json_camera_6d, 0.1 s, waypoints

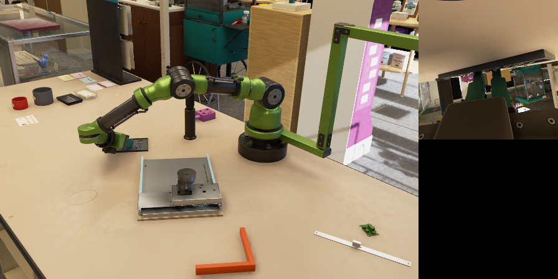R -285 12 1424, 33 14 93, -91 -19 36, 13. Camera 658, 2 -90 -44
{"arm": {"position": [-0.285, 0.012, 1.424], "rotation": [-0.229, 0.972, -0.062, -0.915, -0.193, 0.355], "gripper": 0.013}}

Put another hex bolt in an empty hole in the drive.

{"arm": {"position": [-0.285, 0.013, 1.424], "rotation": [-0.228, 0.972, -0.064, -0.915, -0.191, 0.355], "gripper": 0.000}}
